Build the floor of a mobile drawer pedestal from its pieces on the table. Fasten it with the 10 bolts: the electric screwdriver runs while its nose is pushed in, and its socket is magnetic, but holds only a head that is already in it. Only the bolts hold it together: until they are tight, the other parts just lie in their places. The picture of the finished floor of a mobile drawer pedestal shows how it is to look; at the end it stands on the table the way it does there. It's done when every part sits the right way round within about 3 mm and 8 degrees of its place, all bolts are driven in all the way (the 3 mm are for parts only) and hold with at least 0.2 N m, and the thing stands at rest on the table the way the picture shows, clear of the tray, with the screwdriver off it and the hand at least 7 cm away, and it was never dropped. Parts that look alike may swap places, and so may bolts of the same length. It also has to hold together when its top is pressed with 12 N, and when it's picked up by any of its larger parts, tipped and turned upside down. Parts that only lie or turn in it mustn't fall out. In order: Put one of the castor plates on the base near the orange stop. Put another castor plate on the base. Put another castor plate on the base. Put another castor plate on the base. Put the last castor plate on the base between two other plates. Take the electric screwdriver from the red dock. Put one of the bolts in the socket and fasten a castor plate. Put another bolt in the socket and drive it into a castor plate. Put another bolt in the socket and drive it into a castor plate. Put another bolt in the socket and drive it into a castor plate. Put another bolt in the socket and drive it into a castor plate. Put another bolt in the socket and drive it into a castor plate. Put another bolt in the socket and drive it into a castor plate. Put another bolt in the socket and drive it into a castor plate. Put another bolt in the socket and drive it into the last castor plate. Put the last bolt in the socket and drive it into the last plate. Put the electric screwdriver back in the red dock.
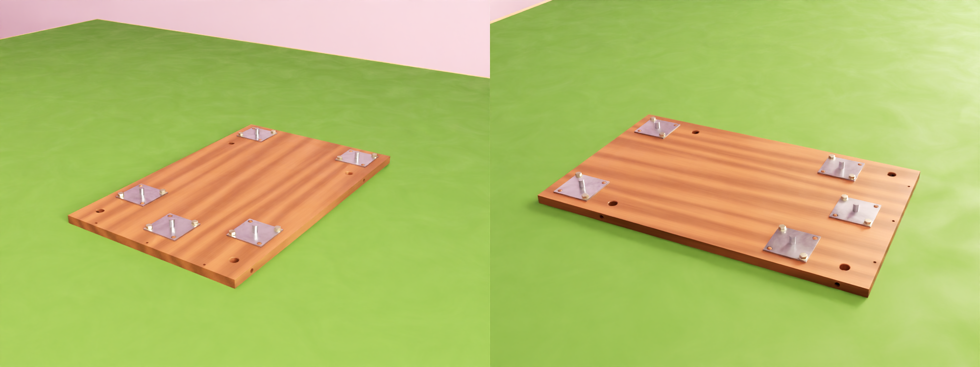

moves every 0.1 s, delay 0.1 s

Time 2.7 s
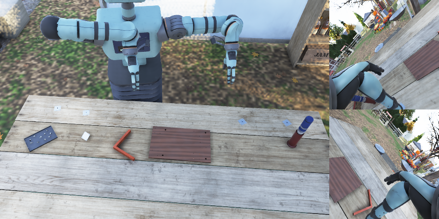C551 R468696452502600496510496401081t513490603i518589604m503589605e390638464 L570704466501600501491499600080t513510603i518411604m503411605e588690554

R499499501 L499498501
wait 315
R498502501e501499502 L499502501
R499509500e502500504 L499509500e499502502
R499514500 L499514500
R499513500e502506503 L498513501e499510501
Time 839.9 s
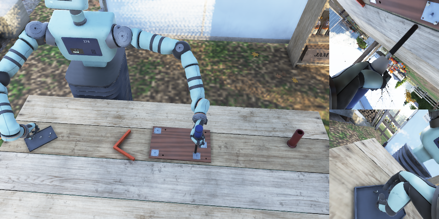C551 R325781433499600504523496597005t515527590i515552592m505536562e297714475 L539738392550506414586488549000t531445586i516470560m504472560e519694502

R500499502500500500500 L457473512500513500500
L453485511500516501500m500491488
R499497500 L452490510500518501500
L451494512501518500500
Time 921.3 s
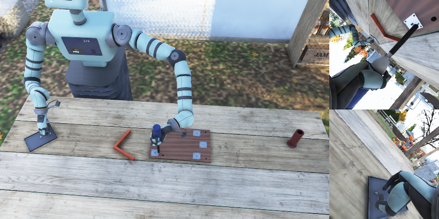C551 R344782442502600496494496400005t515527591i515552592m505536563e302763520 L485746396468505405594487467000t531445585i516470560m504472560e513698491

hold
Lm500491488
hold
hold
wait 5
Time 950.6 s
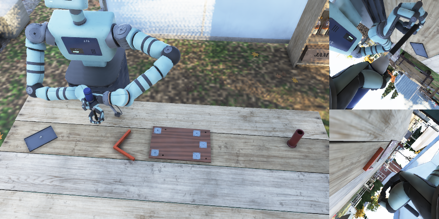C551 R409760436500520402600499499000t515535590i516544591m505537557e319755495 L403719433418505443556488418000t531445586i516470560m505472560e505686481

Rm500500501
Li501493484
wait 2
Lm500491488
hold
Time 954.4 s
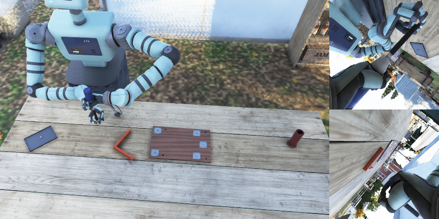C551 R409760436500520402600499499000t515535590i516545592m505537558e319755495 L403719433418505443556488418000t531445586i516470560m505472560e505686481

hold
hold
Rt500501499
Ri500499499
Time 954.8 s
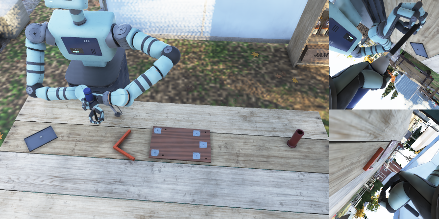C551 R409760436500520402600499499000t515535590i516544592m505537558e319755495 L403719433418505443556488418000t531445586i516470560m505472560e505686481

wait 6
Lm499491488
hold
hold
hold
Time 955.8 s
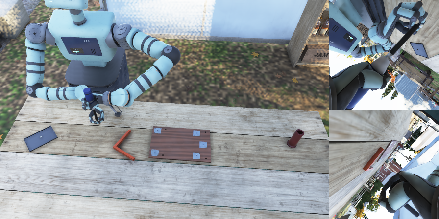C551 R409760436500520402600499499000t515535590i516544592m505537558e319755495 L403719433418505443556488418000t531445586i516470560m504472560e505686481

hold
Lm500491488
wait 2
R500497502499499499500
R503495504498497497500
R504494505498496496500
R504494504499496497500
R503494502499497498500e498495494
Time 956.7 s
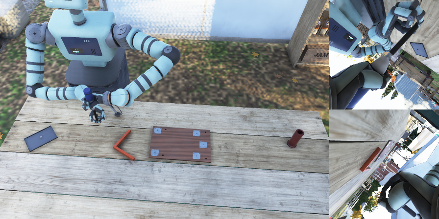C551 R410759437505517402600495504000t515535590i516544591m505537558e318754495 L403719433418505443556488418000t531445586i516470560m504472560e505686481

R501495501i500499500 Lm501491488
R499496501 Li502493484
hold
R500497501
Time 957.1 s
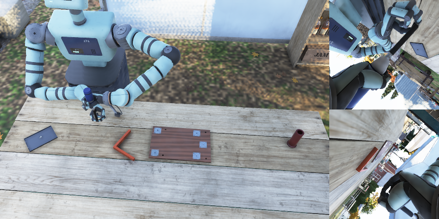C551 R411757437507517402600494506000t515535590i516544592m505537558e317753493 L403719433418505443556488418000t531445586i517470560m505472560e505686481

R500498500
hold
R500499501
Lm499491488
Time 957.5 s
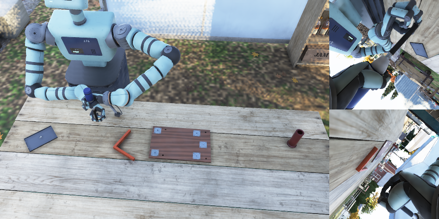C551 R411757437507517402600494506000t514535590i516544592m505537558e318753493 L403719433418505443556488418000t531445586i517470560m505472560e505686481

R500498502
hold
R499497502 Li501493483
R498497503
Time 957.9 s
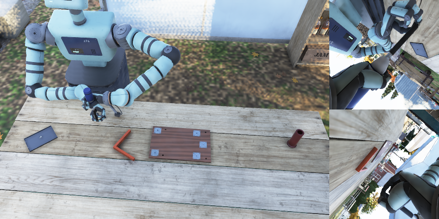C551 R412757437507517402600494506000t514535590i516544592m505537558e318753493 L403719433418505443556488418000t531445586i517470560m504472560e505686481

R497498502
R497498501
hold
R498497500
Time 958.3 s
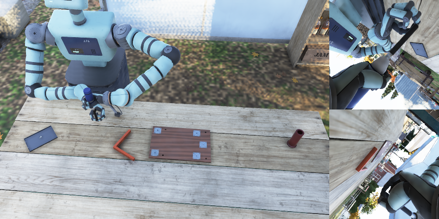C551 R411757438507517402600494506000t514535590i516544592m505537558e317753494 L403719433418505443556488418000t531445586i517470560m504472560e505686481

R499497500
R500498500
R500498500
R500498501
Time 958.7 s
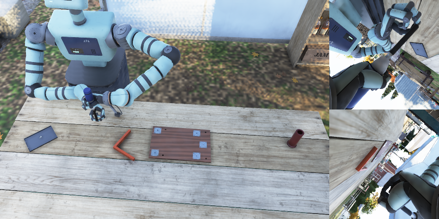C551 R411757437507517402600494506000t514535590i516544592m505537558e317753493 L403719433418505443556488418000t531445586i517470560m504472560e505686481

R500497502
hold
hold
R499499501 Lm500491488
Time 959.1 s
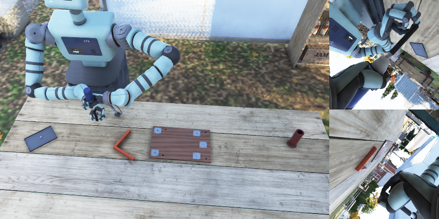C551 R411756437507517402600494506000t514535590i516544592m505537558e318753493 L403719433418505443556488418000t531445586i517470560m504472560e505686481

R499501501
R499503501
R499505502
R497505500
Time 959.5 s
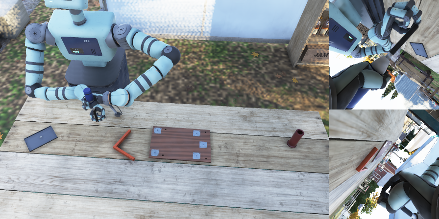C551 R411758437507517402600494506000t514535590i516544592m505537558e318754494 L403719433418505443556488418000t531445586i517470560m504472560e505686481

R493505496i500499499
R493504495
R496501498
hold
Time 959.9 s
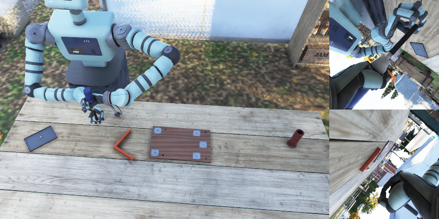C551 R409760436507517402600494506000t514535590i516544592m505537558e316754494 L403719433418505443556488418000t531445586i517470560m505472560e505686481

Li501493484
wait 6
Lm501491488
hold
hold
hold
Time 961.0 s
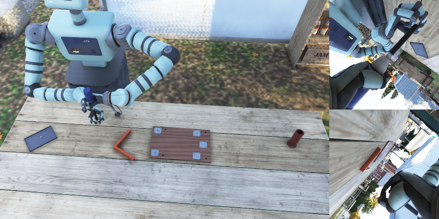C551 R409760436507517402600494506000t514535590i516544591m505537558e316754494 L403719433418505443556488418000t531445586i517470560m505472560e505686481

Lm500491488
hold
hold
Lm499491488
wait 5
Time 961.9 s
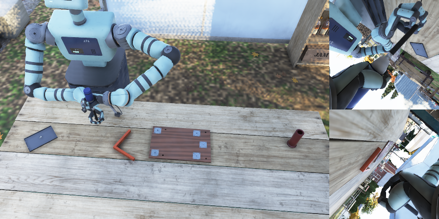C551 R409760436507517402600494506000t514535590i516544591m505537558e316754494 L403719433418505443556488418000t531445586i516470560m504472560e505686481

hold
hold
hold
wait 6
Lm500491488
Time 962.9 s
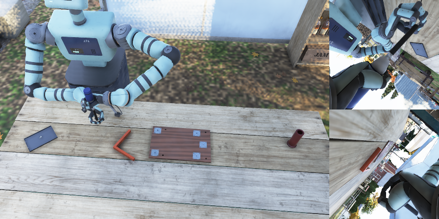C551 R409760436507517402600494506000t514535590i516544591m505537558e316754494 L403719433418505443556488418000t531445586i516470560m504472560e505686481

hold
hold
hold
hold
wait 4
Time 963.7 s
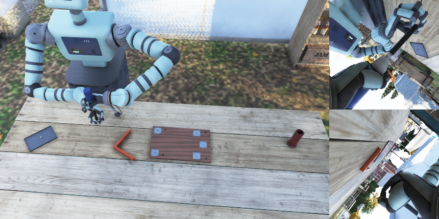C551 R409760436507517402600494506000t514535590i516544591m505537558e316754494 L403719433418505443556488418000t531445586i516470560m505472560e505686481

hold
hold
Li501493483
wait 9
R498499501t500501500
R494502501501500501500t500499501i500501500m500500501 L503496501
R489505501502500503500t500495501i499505500m500500502 L508494502
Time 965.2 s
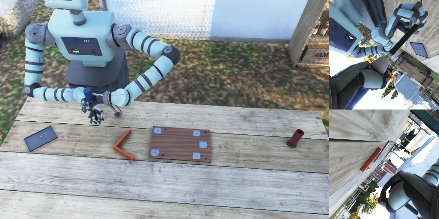C551 R409761436507517402600494506000t514535590i516544592m505537558e316754495 L403719433418505443556488418000t531445586i516470560m505472560e505686481

R482506501508500503500t500492501i499507500 L516494503500499500500
R476506500515500503500i499506500m500500502 L525495505500498500500
R475503499523500503500m500500502e476474481 L531495505500495499500
R477500498529500502500t500498500 L534495504500492499500
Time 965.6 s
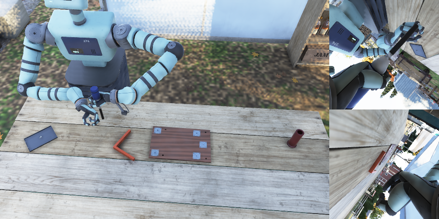C551 R400765436506534406600498505003t514528591i515551592m506537560e309751493 L412718434420505441559488420000t531445586i516470560m505472560e509684486

R480498498532499501500i500501500 L535497503500490500500
R481497498533498501500m500500501 L534497503500488500500m501491488
R481497497533495503500 L533499504500487499500
R481498497532492504500 L532503505501487500500
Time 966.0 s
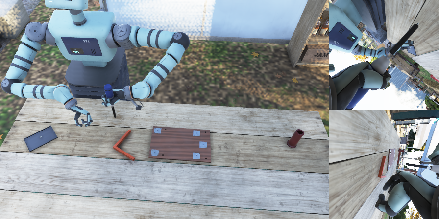C551 R391766437507573432600497507005t514527591i515552592m506537562e300734483 L428717434431505428571488431000t531445586i516470560m505472560e516680500

R481499496531488505500 L531507503501487500500
R481499495529484505500e503461485 L530510502500487499500m500491488
R480499494524481505500 L530512503500487499500
R478500496518477504500 L530513505500487500500
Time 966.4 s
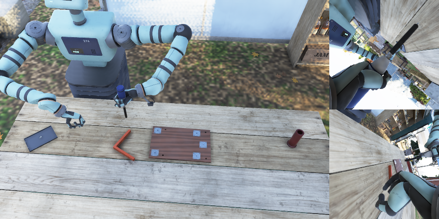C551 R383767436509596472597498526005t514527591i515552592m506537562e297712474 L443722434447505415584488447000t531445586i516470560m505472560e520677511

R475500498511473502500 L531513506500487500500m499491488
R473502500505469501500 L532513505500487499500
R471504500502467501500 L532512506501487499500
R470505500501467501500 L532512507501488500500
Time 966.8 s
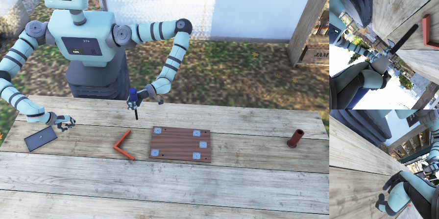C551 R372768434514599490577496564005t514527591i515552592m506537562e300712473 L458728435465505407593488464000t531445586i516470560m505472560e521674519

R469505499500466501500 L531512505500488500500
R469505498500466501500 L530513504500489499500
R469506499500467502500 L528514504500492499500
R468506500500469504500 L525513504500495500500
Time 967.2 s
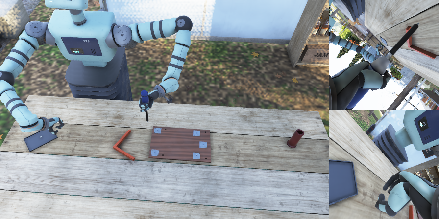C551 R359771433517599498536496593005t514527591i515552592m506537562e304713471 L473735437481505402597488481000t531445586i516470560m504472560e521673523

R464506500501474507500 L519512504501497500500
R460507499501481509500 L513511503
R460512499500489510500 L507511503
R463516500500495509500 L502511502
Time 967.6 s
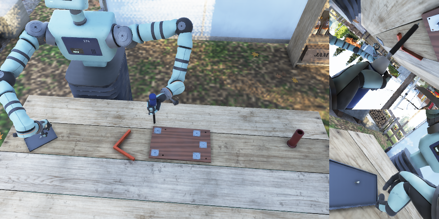C551 R344775432507600504503496600005t514527591i515552592m506537562e307712470 L482741438484505401598488484000t531445586i516470560m504472560e521675522

R473515500500499507500 L500508501
R484512500 L500504501
R492506501
hold
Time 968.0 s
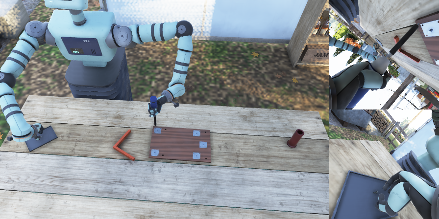C551 R334781431499600505501495600005t514527591i515552592m506537562e306714471 L482745438484505401598488484000t531445586i516470560m504472560e521677520

hold
hold
hold
Lm500491488
hold
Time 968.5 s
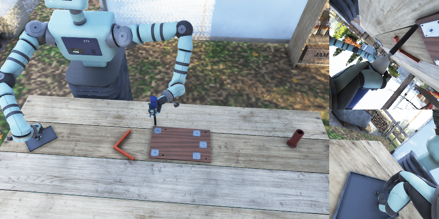C551 R333781431499600504501496600005t514527591i515552592m506537562e305714471 L482745438485505401598488484000t531445586i516470560m504472560e521677520

hold
hold
hold
hold
hold
Lt498493495
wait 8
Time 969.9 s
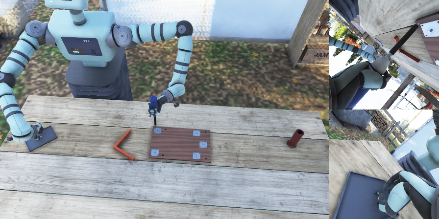C551 R333781431499600504501496600005t514527591i515552592m506537562e305714471 L482745438485505401598488484000t531445585i516470560m505472560e521677520

Lt497493496
hold
hold
hold
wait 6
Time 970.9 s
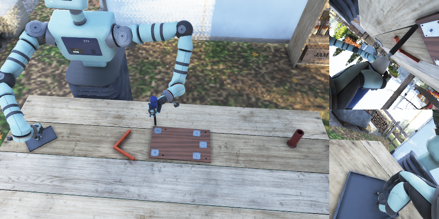C551 R333781431499600504501496600005t514527591i515552592m506537562e305714471 L482745438485505401598488484000t530445585i516470560m505472560e521677520

hold
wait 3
Lt498493495
L498499499
L498500496i501493484
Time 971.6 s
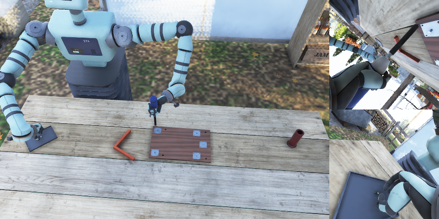C551 R333781431499600504501496600005t514527591i515552592m506537562e305714471 L482745438485505401598488484000t530445585i516470560m505472560e521678519

L499500495
L499500496
hold
L499499500
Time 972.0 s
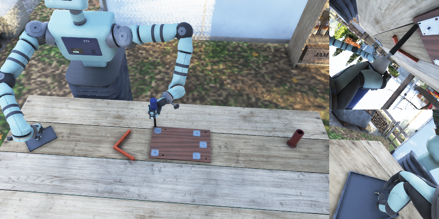C551 R333781431499600504501496600005t514527591i515552592m506537562e305714471 L482746435484505401598488484000t530445585i516470560m505472560e522679518

L499500501
hold
L499500501
L499500501
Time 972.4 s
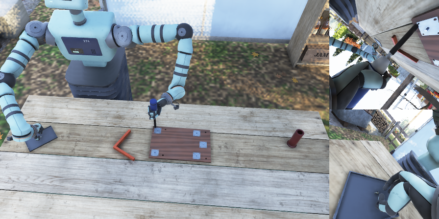C551 R333781431499600504501496600005t514527591i515552592m506537562e305714471 L482747435485505401598488484000t530445585i516470560m505472560e522679517

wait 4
L499498501
hold
Lt499493496
hold
hold
L499498502
L499499502t498492495
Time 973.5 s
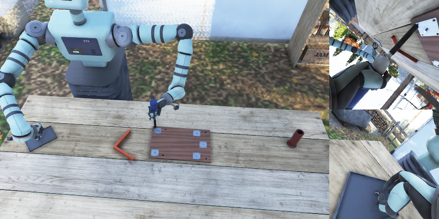C551 R333781431499600504501496600005t514527591i515552592m506537562e305714471 L482748435485505401598488484000t531445585i516470560m505472560e522680517

L499500502
L499501501
L499501501
L499503501m501491488
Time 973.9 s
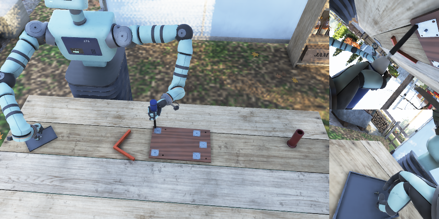C551 R333781431499600504501496600005t514527591i515552592m506537562e305714471 L482748435485505401598488484000t531445585i516470560m505472560e522680517

L499503501
hold
Li502493484
L500501502t497492495m500491488
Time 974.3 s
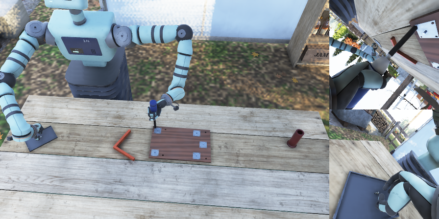C551 R333781431499600504501496600005t514527591i515552592m506537562e305715471 L482749435484506401598488484000t531445585i516470560m505472560e522681516

hold
hold
L500500502
hold
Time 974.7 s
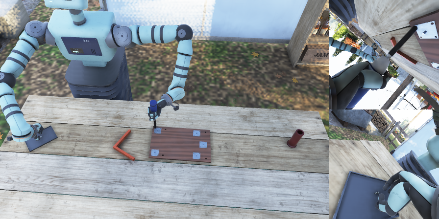C551 R333781431499600504501496600005t514527591i515552592m506537562e305715471 L482749435484506401598487484000t531445586i517470560m505472560e522681516

L500501502
hold
hold
hold
